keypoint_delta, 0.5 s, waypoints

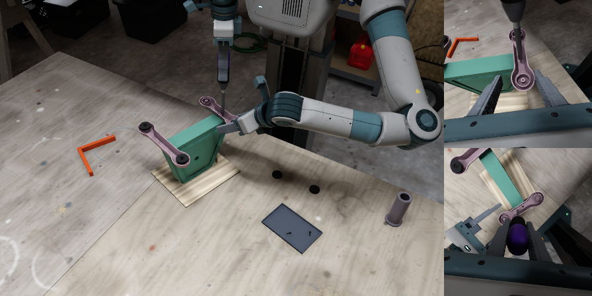R 5 633 947, 0 100 0, 1 0 100, 33. L 30 782 902, -49 67 56, 75 0 66, 68. Base. Camera 976, 0 70 72, 100 0 0

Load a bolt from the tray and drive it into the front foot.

R500505501500501509500501489 L500500500 B500500500
